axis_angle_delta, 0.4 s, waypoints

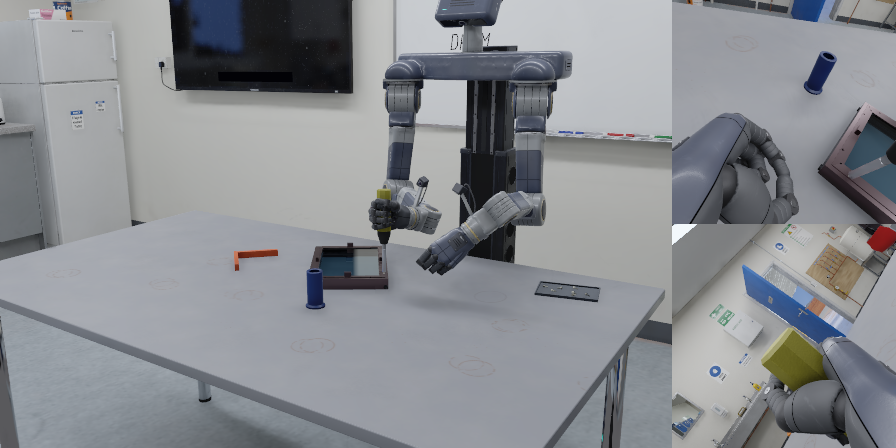R 572 23 210, 86 47 19, 45 -88 14, 0, tips 36 62 103, 20 35 71, 5 34 71, -9 29 68, -21 28 67. L 540 119 79, -14 -74 -66, -99 5 15, 0, tips 18 -40 106, 20 -50 107, 7 -44 69, -10 -41 61, -21 -40 56. Base. Camera 1998 937 602, -78 -58 -24, -59 81 -2

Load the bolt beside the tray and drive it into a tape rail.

right position: -0.2 0.0 -0.1; rotation: -0.94 0.05 0.33 0.4; thumb: -0.2 1.1 -0.6; index: 0.1 0.9 -1.8; middle: 0.0 1.0 -1.7; ring: -0.1 1.3 -1.8; little: -0.2 1.2 -2.3
left position: 0.0 0.1 0.0; thumb: 0.0 -0.2 -0.1; index: 0.1 0.2 -0.1; middle: 0.0 0.0 0.0; ring: 0.0 -0.1 -0.1; little: 0.0 0.0 0.0
base: 0.0 0.0 0.0
